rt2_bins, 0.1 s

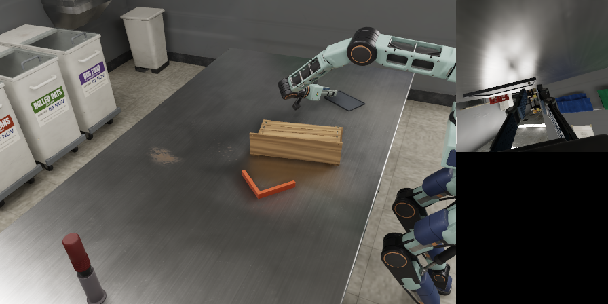R 555 -287 34, -36 -84 -39, 92 -39 0, 28. Base. Camera 193 1237 859, 41 -70 -59, -88 -46 -6

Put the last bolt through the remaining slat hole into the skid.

0 127 129 128 124 122 128 235 128 128 128
